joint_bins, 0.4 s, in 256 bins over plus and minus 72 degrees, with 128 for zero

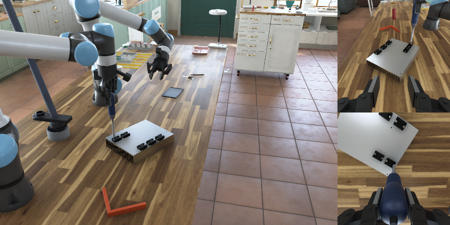R joints 38 -8 111 102 90 38, 311 -54 256, 0 -1 -100, 0 -100 1, 34. L joints -38 -11 126 63 44 29, 411 306 233, 1 -90 -44, -100 -1 -1, 44. Camera 802 -1122 781, -20 87 -46, 97 22 0

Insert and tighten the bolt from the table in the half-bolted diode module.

128 128 131 131 128 128 72 128 128 128 128 128 128 132
